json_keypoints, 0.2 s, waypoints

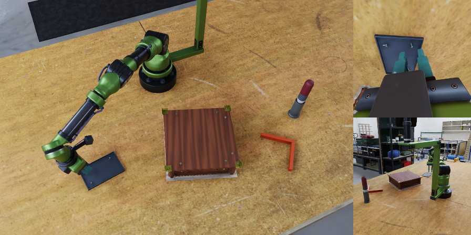R 325 -419 40, -12 25 -96, -91 -43 1, 25. Camera 943 -341 1097, -53 24 -81, 41 91 1
{"arm": {"points": [339.7, -448.8, 154.9, 345.1, -409.8, 39.4, 304.7, -428.8, 39.7]}}

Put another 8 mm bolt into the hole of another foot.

{"arm": {"points": [339.5, -446.5, 149.9, 337.6, -410.3, 34.4, 309.5, -424.7, 34.7]}}
